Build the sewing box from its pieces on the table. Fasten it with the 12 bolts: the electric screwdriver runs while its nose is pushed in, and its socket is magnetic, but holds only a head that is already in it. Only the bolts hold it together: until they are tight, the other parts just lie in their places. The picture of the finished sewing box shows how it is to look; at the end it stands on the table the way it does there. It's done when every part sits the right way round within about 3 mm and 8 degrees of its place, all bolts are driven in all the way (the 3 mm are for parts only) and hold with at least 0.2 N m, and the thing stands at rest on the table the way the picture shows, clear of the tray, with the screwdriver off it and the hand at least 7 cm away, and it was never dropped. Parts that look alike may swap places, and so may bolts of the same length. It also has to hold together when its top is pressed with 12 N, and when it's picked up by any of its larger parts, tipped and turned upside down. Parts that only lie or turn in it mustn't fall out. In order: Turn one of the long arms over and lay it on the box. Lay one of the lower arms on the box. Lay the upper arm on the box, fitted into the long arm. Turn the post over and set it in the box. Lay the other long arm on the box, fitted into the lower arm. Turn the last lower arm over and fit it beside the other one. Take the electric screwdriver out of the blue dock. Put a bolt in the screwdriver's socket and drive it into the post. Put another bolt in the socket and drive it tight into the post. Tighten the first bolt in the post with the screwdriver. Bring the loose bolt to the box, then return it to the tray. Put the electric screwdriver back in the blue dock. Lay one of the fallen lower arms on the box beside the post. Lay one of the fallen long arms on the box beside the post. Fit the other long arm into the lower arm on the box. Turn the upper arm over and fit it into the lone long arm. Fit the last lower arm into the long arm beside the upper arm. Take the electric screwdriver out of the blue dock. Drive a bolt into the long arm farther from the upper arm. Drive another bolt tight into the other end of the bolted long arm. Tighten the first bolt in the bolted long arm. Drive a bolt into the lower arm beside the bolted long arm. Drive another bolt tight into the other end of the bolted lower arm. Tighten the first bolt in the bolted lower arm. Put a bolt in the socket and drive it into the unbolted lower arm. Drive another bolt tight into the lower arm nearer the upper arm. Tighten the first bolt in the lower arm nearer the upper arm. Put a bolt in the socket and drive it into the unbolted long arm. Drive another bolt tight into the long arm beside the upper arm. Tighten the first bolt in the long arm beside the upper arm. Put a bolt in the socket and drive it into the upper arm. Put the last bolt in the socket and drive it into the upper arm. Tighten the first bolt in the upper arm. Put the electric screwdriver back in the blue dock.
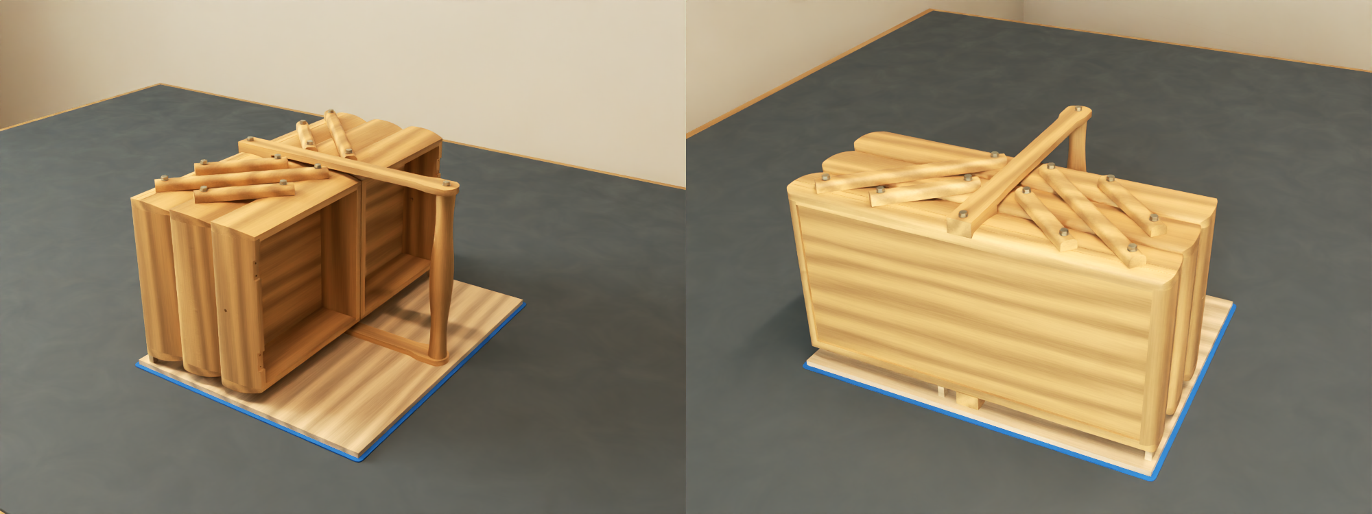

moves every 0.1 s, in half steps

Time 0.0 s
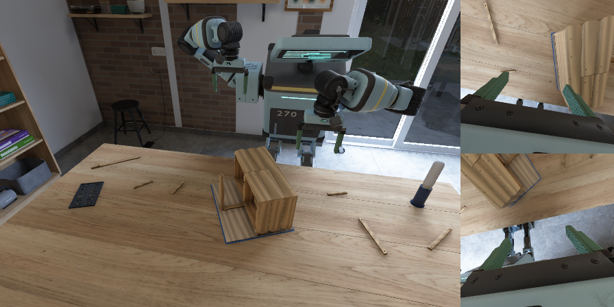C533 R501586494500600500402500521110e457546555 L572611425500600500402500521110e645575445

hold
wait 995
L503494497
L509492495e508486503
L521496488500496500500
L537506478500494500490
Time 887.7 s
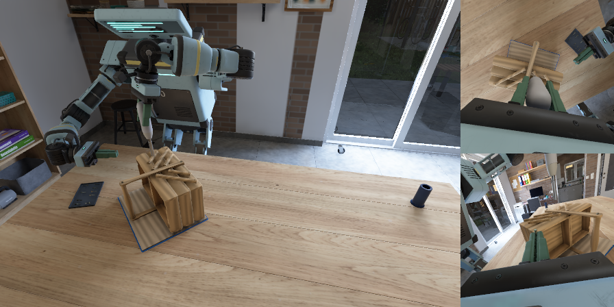C533 R393631451600503504504500400002e317625523 L431589432480597485439500579033e510553472

L519488493
L527486491500496500500
L533482488500494500500e520488512
L538480485500494500500
L546476484500494500500e525480517
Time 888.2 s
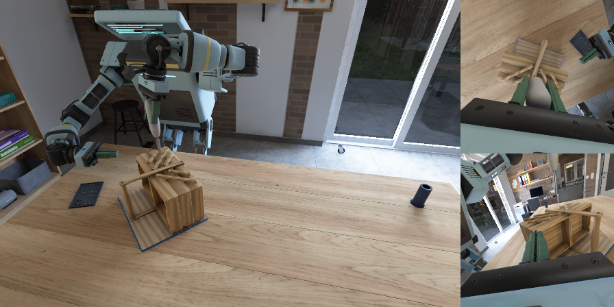C533 R393631451600503504504500400002e316626523 L440585429480597484436500577033e515552475

L553468485500492500500
L560468484500492500500e532474525
L565468484500490500500e533472529
L571464484499488499500e535472530
L577462487499488499500e536476532
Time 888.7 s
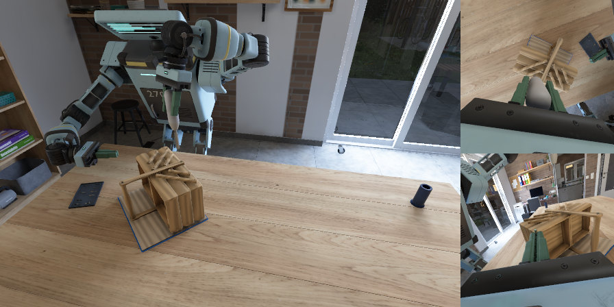C533 R393631451600503504504500400002e316625523 L457576425482597481429500570033e523545482

L581458492500488500500e537474536
L588462493501486499500e536478537
L591458496500484500500e537476542
L593460502500484500500e539478543
L597460506500484500500e539480546
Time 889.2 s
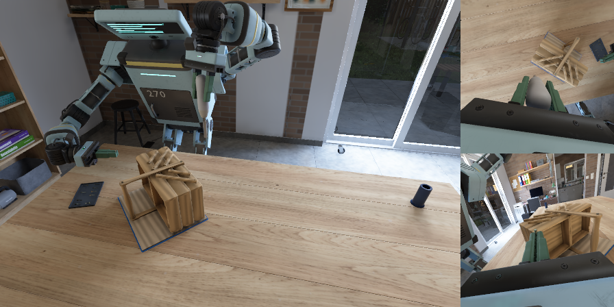C533 R393631451600503504504500400002e316625523 L482566425484597479420500560033e534538493

L600464509500484500500e537484547
L603468515500482500500e537488547
L604470522499482499500e537490550
L604474525500484497500e537494550
L604480528501484499500e536498549
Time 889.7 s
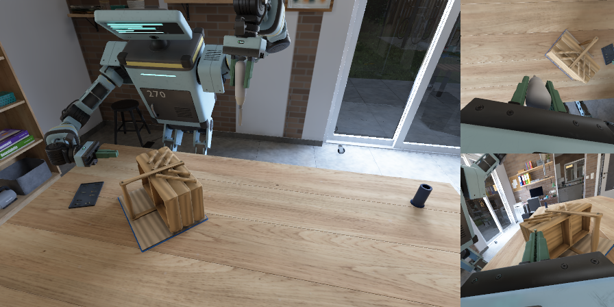C533 R393631451600503504504500400002e316625523 L510558430488597477411500546033e544536506

L598488530500484500500e536502552
L597498534500486500500e537510550
L593502536500488500500e536514549
L586508537501490499500e533518546
L579518535501490499500e533524543
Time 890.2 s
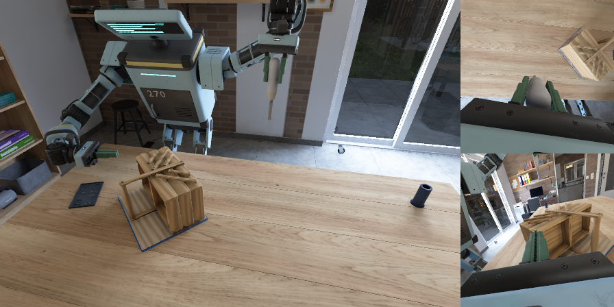C533 R393631451600503504504500400002e316625523 L536560440490597476406499535033e554539520

L570524535500492497500e532528542
L562530532e529532539
L553536529500498500500e526536533
L542538526e525540526
L532542522500502500500e522544520
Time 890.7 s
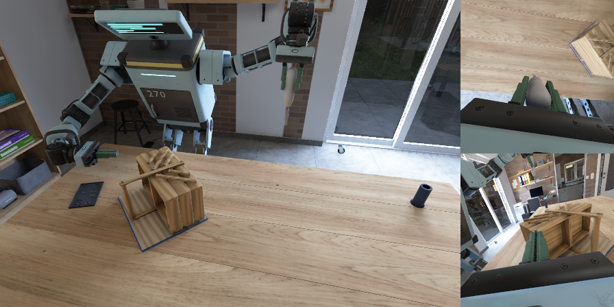C533 R393631451600503504504500400002e316625523 L550569449491597475405500533033e562549530

L524544516501504499500
L514546512501506499500e517548506
L504542507500508500500
L497538503500510500500
L493534501501510501500e507544490
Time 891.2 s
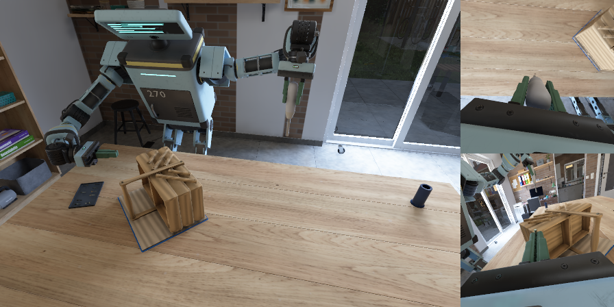C533 R393631451600503504504500400002e316625523 L552582451490597476408500539033e566563532

L489528500500510500500e504542487
L483526497500512500500e502532487
L479528495501512499500e500528489
L477524494500514500500e499524487
L472524491500516500500
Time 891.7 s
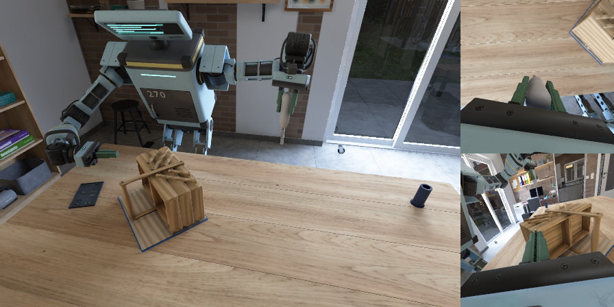C533 R393631451600503504504500400002e316626523 L547589449487597478414500550033e567571529

L469518491500516500500
L465514489500516500500
L463514488501516501500e493518476
L465512489500516500500
L465506489500516500500e493508479
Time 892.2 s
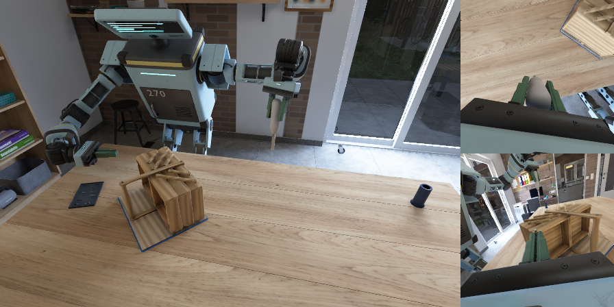C533 R393631451600503504504500400002e317624523 L538594446484597480422500563033e566576523

Re496504501 L465506489500516500500e491508476
L468498489500516500500
L463492491499518501500
L465482492497516500500e492492480
L469498494500512500500
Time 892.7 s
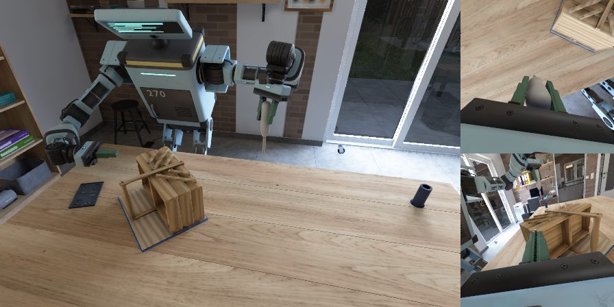C533 R393630451600503504504500400002e316624523 L529594443481597483432500573033e563578516

L475496494500510500500
L477496494500510500500e493498484
Re494506500 L482492495500508500500
L484494498500508500500e496494493
Re497506500 L487498498500506500500
